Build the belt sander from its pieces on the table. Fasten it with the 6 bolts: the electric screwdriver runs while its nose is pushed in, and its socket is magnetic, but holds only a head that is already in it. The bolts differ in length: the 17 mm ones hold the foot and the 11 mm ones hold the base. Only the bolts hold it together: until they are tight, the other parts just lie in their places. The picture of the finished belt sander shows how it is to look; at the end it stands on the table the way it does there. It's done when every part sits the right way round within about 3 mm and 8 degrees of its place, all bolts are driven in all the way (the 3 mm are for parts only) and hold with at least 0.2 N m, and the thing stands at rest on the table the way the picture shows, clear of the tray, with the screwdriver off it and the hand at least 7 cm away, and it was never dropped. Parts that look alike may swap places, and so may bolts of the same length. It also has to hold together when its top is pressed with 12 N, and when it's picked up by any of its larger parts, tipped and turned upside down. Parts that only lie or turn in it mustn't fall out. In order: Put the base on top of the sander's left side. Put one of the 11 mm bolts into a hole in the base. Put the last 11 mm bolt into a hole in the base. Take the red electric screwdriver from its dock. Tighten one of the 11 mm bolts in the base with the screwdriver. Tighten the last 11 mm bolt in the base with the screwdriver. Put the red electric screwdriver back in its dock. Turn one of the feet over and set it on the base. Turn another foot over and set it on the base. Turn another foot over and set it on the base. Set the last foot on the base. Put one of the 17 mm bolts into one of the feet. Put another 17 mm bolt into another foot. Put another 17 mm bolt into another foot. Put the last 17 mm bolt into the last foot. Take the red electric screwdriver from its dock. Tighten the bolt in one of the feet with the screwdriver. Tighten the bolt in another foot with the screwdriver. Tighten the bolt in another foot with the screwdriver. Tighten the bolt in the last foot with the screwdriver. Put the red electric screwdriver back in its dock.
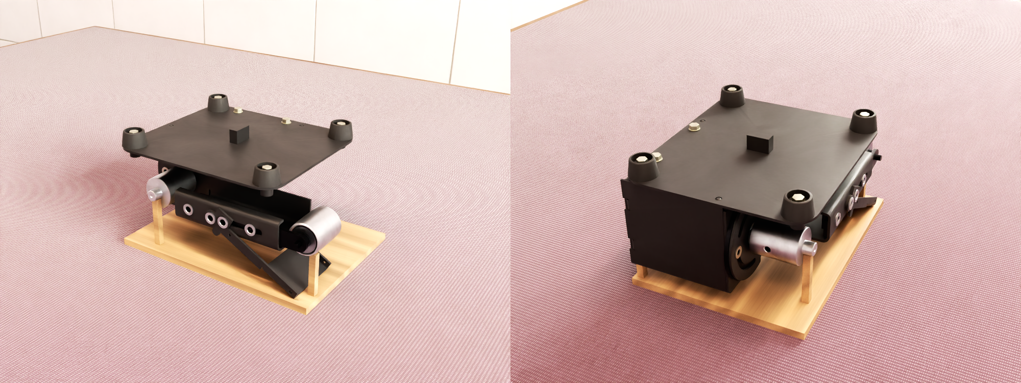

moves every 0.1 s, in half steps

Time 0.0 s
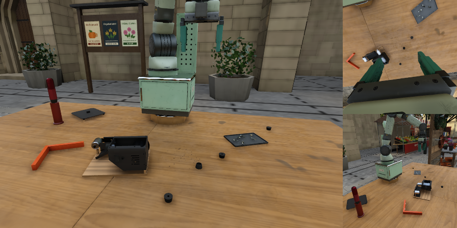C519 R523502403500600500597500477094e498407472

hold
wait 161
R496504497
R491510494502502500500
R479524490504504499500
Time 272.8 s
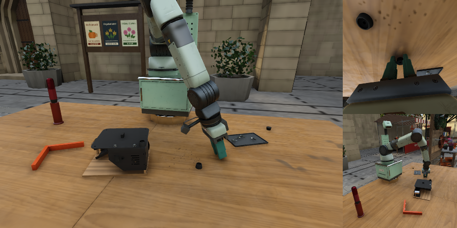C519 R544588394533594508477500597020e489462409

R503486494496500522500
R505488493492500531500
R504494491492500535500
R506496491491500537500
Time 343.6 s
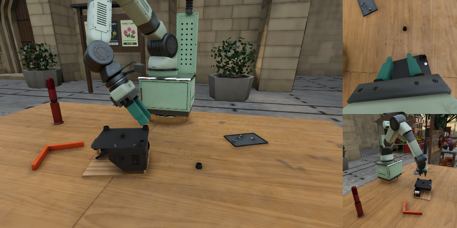C519 R483555390553585498497500400040e449438436

R559514486501498541500
R559520486501498541500
R562524485501498541500
R566526484501498541500
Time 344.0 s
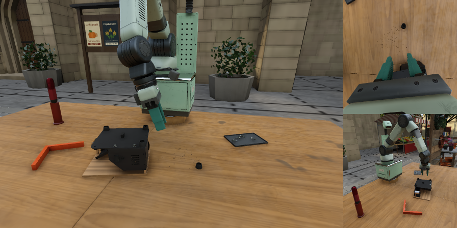C519 R495559387527596499498500400040e473433430

R566530484501498541500
R564536483501498541500
R562540483501498541500
R564542481501496541500
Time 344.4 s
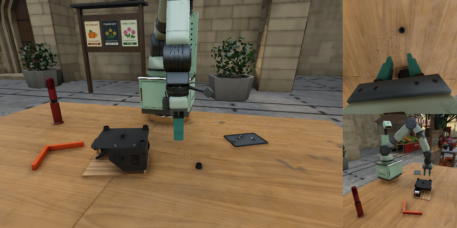C519 R508566383499600500499500400040e505437426

R564542481500496543500
R564542483499498540500
R557536486499498536500
R547530488499498528500
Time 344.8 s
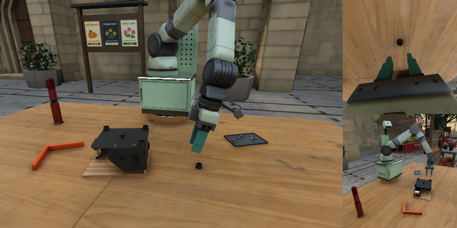C519 R519573380475597500501500400040e536451429

R532522492498498520500
R517514497500500512500
R506506499
hold
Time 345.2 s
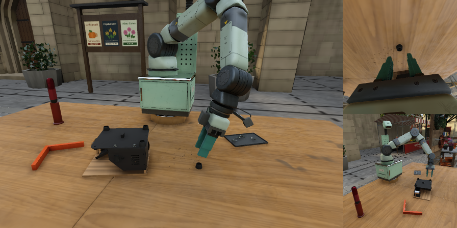C519 R523576379466594499502500400040e545458431

hold
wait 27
R500502500500500498494
R500506500499500494500
R498514500500500488500
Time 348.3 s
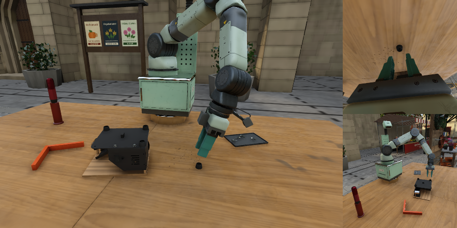C519 R523577379467594499502500400034e544458431

R498522498500500478500
R496530497501500470500
R496536497501500464500
R498538498500500465500
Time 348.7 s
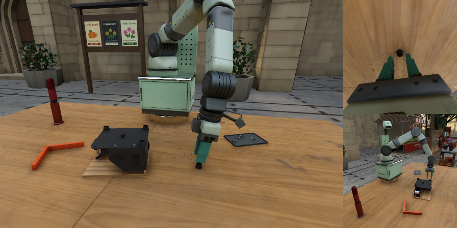C519 R523583379486599500502500400034e531456423

R496540497499500471500
R500536498499500482500
R500524500
R502512500
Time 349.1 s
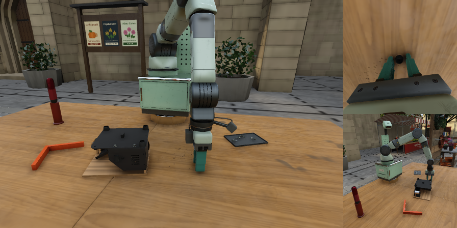C519 R523589379500600500502500400034e519458416

hold
hold
R500500500500500500466
hold
hold
